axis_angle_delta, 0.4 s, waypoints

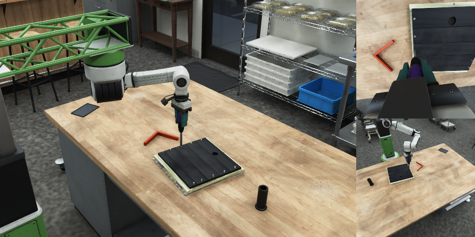R 739 74 172, 0 0 -100, -1 -100 0, 35. Base. Camera -260 -1133 1077, 55 68 -49, 77 -63 -1

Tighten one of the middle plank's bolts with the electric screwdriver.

position: 0.0 0.0 -0.4; rotation: 0.94 -0.34 -0.09 0.2; gripper: 0.0
